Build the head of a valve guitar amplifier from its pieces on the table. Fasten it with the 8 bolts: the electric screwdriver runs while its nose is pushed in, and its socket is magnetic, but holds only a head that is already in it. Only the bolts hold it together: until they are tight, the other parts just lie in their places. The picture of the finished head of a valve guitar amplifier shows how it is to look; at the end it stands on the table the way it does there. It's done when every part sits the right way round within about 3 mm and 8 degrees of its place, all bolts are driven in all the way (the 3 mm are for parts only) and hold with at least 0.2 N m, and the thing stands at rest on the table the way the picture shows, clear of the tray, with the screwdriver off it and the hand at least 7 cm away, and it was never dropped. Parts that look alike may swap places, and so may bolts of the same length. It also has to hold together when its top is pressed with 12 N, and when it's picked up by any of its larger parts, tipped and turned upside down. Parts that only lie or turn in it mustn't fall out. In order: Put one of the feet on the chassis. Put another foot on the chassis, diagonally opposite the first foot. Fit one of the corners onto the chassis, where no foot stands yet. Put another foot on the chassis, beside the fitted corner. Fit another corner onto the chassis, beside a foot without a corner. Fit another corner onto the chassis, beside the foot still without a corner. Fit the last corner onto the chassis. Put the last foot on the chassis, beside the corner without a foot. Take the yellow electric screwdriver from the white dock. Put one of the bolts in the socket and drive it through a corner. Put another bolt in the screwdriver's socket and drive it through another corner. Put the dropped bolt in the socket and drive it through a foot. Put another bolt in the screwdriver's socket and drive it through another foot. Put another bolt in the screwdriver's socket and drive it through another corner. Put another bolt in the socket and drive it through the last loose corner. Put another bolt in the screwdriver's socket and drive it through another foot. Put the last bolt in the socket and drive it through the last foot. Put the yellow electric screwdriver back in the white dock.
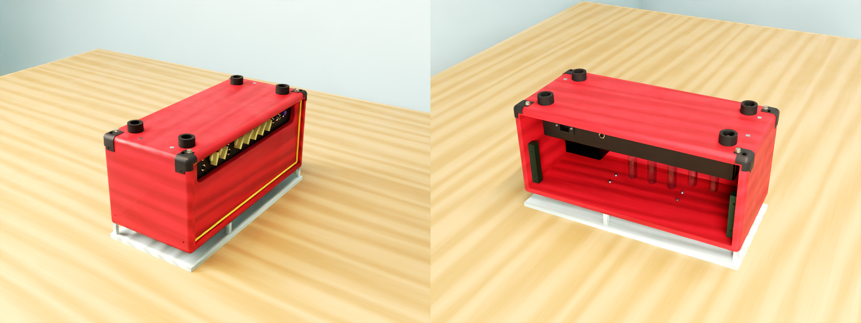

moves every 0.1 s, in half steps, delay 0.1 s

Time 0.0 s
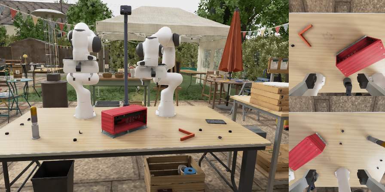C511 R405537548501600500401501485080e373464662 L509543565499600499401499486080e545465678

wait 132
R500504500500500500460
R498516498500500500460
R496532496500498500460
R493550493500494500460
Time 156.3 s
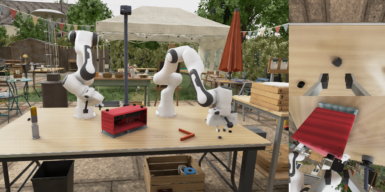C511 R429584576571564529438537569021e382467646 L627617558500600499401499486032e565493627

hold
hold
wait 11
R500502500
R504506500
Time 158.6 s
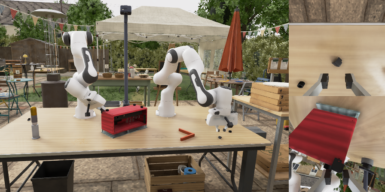C511 R432589576570565530436537568021e373468638 L627617558500600499401499486032e565493627

R504504498
hold
hold
hold
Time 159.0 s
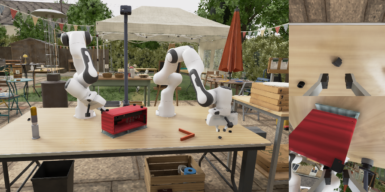C511 R432590576570565530436537568021e370468637 L627617558500600499401499486032e565493627

hold
hold
hold
hold
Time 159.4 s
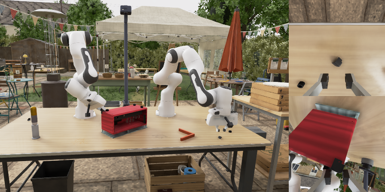C511 R432590576569565530436537568021e370468637 L627617558500600499401499486032e565493627

hold
hold
hold
hold
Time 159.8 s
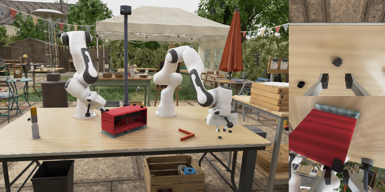C511 R432590576569565530436537568021e370468637 L627617558500600499401499486032e565493627

hold
hold
hold
R504500498498498500508
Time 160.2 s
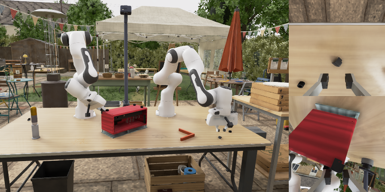C511 R432590576569565530436537568021e370468637 L627617558500600499401499486032e565493627

hold
hold
hold
hold
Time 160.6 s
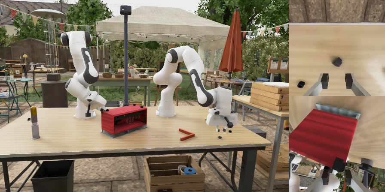C511 R432590576569566530436537567029e370469636 L627617558500600499401499486032e565493627

hold
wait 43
L500502502498504500500
L499504506498510498500
L501506508498516496500
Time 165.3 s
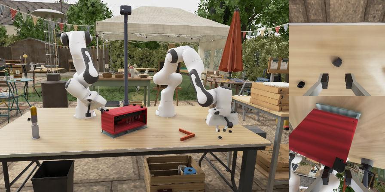C511 R432590576569566530436537567029e370469636 L627617558500600498401499488032e565493627

L501506508497526494500
L501508510497536490500
L499510512497544488500
L499512512497546488500
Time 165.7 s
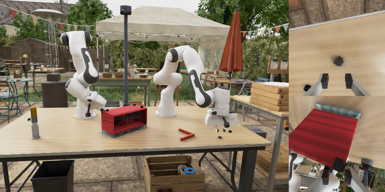C511 R432590576569566530436537567029e370469636 L627618560504600496400504507032e566492628

L503510510499542488500
L499508506499536488500
L501508506499526490500
L503510506500514496500
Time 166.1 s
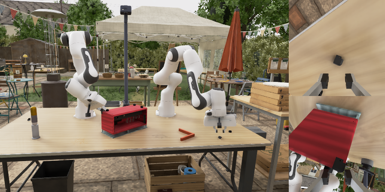C511 R432590576569566530436537567029e370469636 L627621562512599493408514538032e567491629

L502510502500506498500
L502508500
L500506500
L502504500
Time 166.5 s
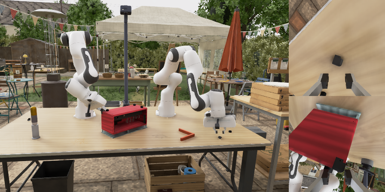C511 R432590576569566530436537567029e370469636 L627622563514599492412516544032e568492628

hold
hold
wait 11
L500502500
L500508500
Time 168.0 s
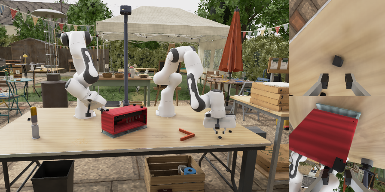C511 R432590576569566530436537567029e370469636 L627623563514599492412516544032e568493628

L500514500
L500520502
L500520502
L500518500502498500500
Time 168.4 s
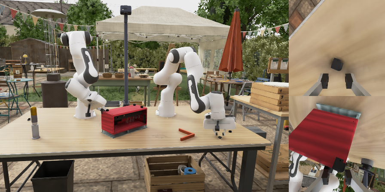C511 R432590576569566530436537567029e370469636 L628626563514599492412516544032e569494627

L500512498
L500506498500500500500
hold
L500504500
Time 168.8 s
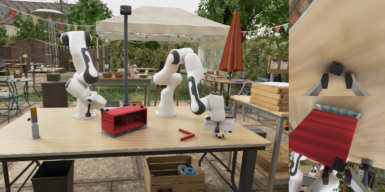C511 R432590576569566530436537567029e370469636 L628628563514599493411516543032e569496626

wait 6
L500504500500500500497
L500504500500500500508
hold
L500500500
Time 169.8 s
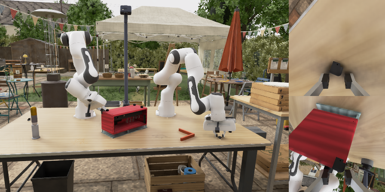C511 R432590576569566530436537567029e370469636 L628628563513599493411515544029e570496626

hold
hold
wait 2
L500500500500500500503
hold
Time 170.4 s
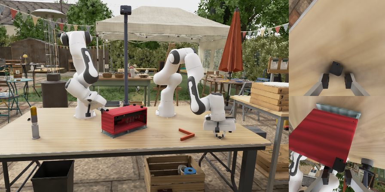C511 R432590576569566530436537567029e370469636 L628628563514599492411516544030e569496626

L500500500500500500497
hold
hold
hold
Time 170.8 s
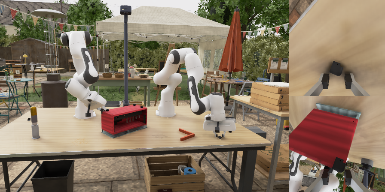C511 R432590576569566530436537567029e370469636 L628628563514599492411515543030e569496626

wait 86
L500500500500500500497
L500500500500500500496
L500500500500500500508
hold
hold
hold
L500500500500500500497
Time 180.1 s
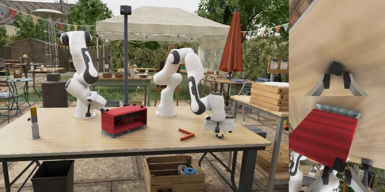C511 R432590576569566530436537567029e370469636 L628628563514599492411516543028e569496626

hold
hold
L500500500500500500497
hold
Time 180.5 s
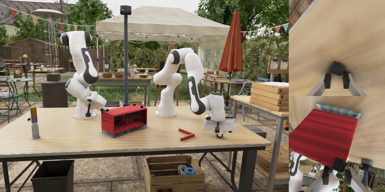C511 R432590576569566530436537567029e370469636 L628628563514599492411516543022e569496626

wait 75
R500498500
R500488500 L500490500
R498476500500500500503 L498476500
R482468504 L490456501500498502500
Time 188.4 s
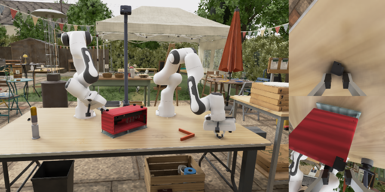C511 R432589576569566530436537567029e372468638 L628628563514599492411516544021e569496626

R457462508 L477446506500494504500
R431462505498498502500 L454442514495484506500
R414464500498498504500 L429448523495472512500
R404474491498498504500 L417456526492458517500
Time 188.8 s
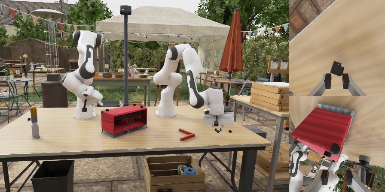C511 R424581577569567529435538566032e389467651 L622617565512599491409514538021e565487633

R399484482495496506500e489498491 L417464526492448521500
R398494474495496506500 L417474524494444526500
R401498466493496507500 L419476522495444528500
R401500466491496509500 L421478523497444528500
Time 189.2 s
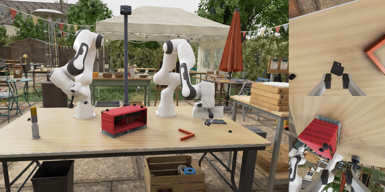C511 R403577573566570528433538564032e389467652 L605609570501599487400501502021e559478643

R401498468491494511500 L423478523499444528500
R402500471491494513500 L423478525501444528500
R402504471491494513500 L423476525503444528500
R401500468491494511500 L425476523505446531500
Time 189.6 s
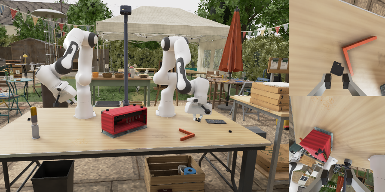C511 R382577567559576525428537559032e379466647 L589604575487598482410481461021e556472653

R397496468489494511500 L428476521507446531500
R397498468489494513500 L430476521511446531500
R394504470491494513500 L431476524511446531500
R392504478491494513500 L429474523513448531500
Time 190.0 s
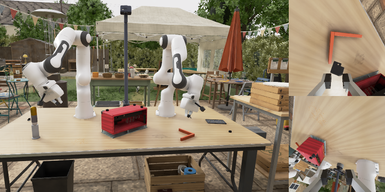C511 R361577560551583522422535552032e367467643 L574599580474594479440467428021e555468664

R390502490491494513500 L427474523515450534500
R395502508491494513500 L427472525517450534500
R399504527491494513500 L425472527519452534500
R407504543491494513500 L427472525521452534500
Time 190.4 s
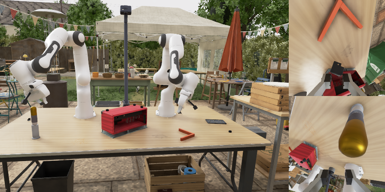C511 R338577558543588519417531546032e358468642 L558594586461589475481466408021e554465674

R414504558491494513500 L429474523523454534500
R427502571491494513500 L430476521525456535500
R436502580493494513500e552490519 L428478521527456535500
R439502587493494513500 L428478521529456535500
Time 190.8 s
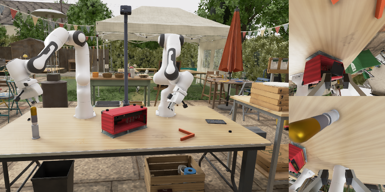C511 R320578570534593514412527540032e362467646 L543588591449582473523482404021e553464685

R437504588493494513500 L425474523529458535500
R436500586493492513500 L417472524529462535500e508502539
R438500584495492514500 L409472525529466535500
R440500585495494514500 L411480526525472529500
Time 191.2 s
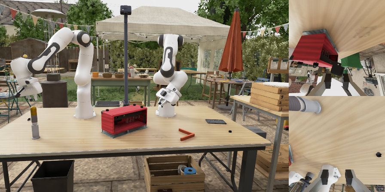C511 R306578588525596510408521534032e372465649 L526583596438573471554512416021e554465693

R440504585493494513500 L420490522518482520500
R438504586493492513500e514500505 L436506518511490511500
R439508587495492514500 L455518510503496506500
R440516581494494516500 L473520505
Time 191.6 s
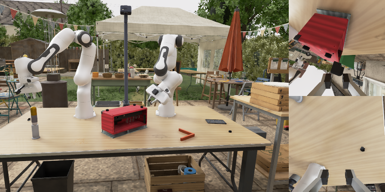C511 R293579606516599505405514528032e375465651 L509581601432567471563533430021e553465695

R441532575495494514500 L488514501
R443552567497494512500 L496508500
R448570555497496510500 L498506500
R458584536497496510500
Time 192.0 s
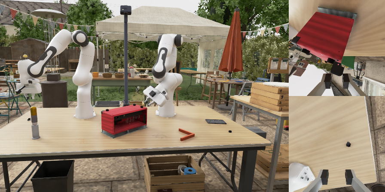C511 R280585623506600502403506522032e368465653 L505584602431566470563534430021e551464691

R466592521497496508500
R471590509497498506500
R475584506
R484568504498500504500
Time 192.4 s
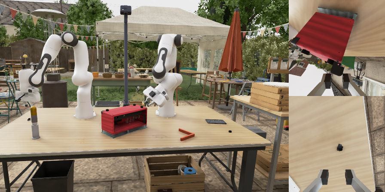C511 R272603629502600500402502520032e346469657 L505584602431566471562534430021e551464690

R492556503e438528514
R494538499
R498526500
R500512500
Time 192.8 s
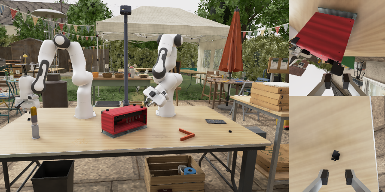C511 R270615629500600500402500520032e332474659 L505584602431566471562534430021e551464690

R502508502500500500500
hold
hold
hold
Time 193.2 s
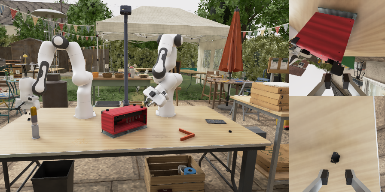C511 R270617630500600500402500520032e331475659 L505584602431566471562534430021e551464690

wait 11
L498502498
L496506498502500498500
L494512499
L492516499
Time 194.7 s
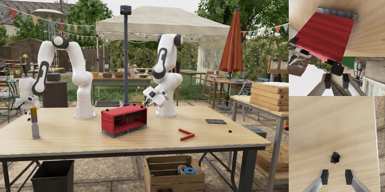C511 R270617630500600499402500520032e331475659 L505585602431567471563534430021e551464689

L490518501500500498500
L490516501
L492512501
L494508499
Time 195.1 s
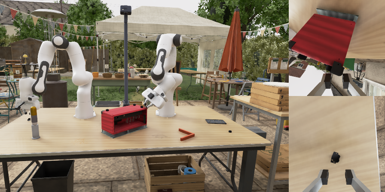C511 R270617630500600500402500520032e331475659 L503588602432568471563534430021e549464685

L496504500
L498504500
hold
L498502502
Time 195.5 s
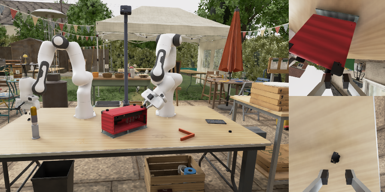C511 R270617630500600500402500520032e331475659 L502590602432568471563533430021e548464683

hold
L498502502500502500500
hold
hold
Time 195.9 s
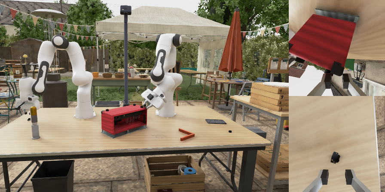C511 R270617630500600499402500520032e331475659 L502590602432568471563533430022e548464683

L498500502
hold
hold
hold
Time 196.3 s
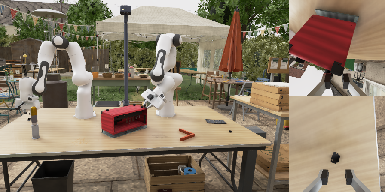C511 R270617630500600499402500520032e331475659 L502590602432568471563533430021e548464683

hold
hold
hold
hold
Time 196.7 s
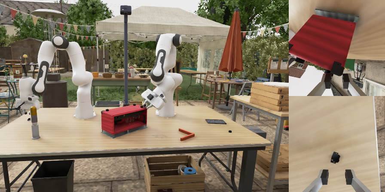C511 R270617630500600499402500520032e331475659 L502590602432568471563533430021e548464683

L498500502500500500508
hold
hold
hold
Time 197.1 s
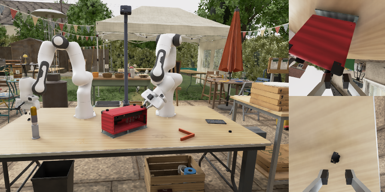C511 R270617630500600499402500520032e331475659 L502590602432568471563533430022e548464683

hold
hold
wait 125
L500490500
L502476498
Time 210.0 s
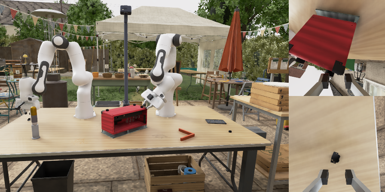C511 R270617630500600499402500520032e331475659 L501590602432568471563533430029e548464683

L513462493498502496500
L527454487497506490500
L548454480494516475500
L565464474492526461500
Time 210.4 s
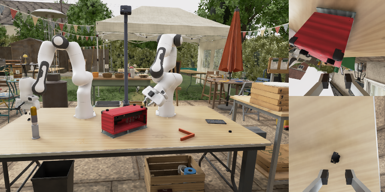C511 R270617630500600499402500520032e331475659 L504583600434570472562530428029e551464691

L571472471490532453500
L573478471493536449500
L573480469495538449500
L575482467499540452500
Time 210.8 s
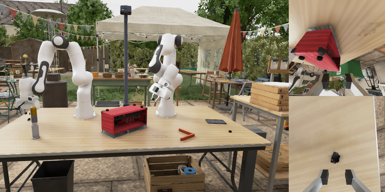C511 R270617630500600499402500520032e331475659 L519576594453586481550507414029e552465698

L575484469502540454500
L575482469504542454500
L571482471506540458500
L569482472509536465500
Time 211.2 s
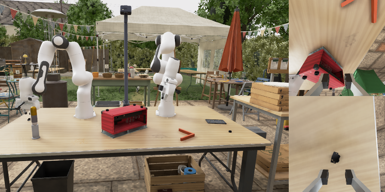C511 R270617630500600499402500520032e331475659 L535571587481598491521495402029e548465695

L558486477508526475500
L544490480506516484500
L529494487503506492500
L519496492500502496500
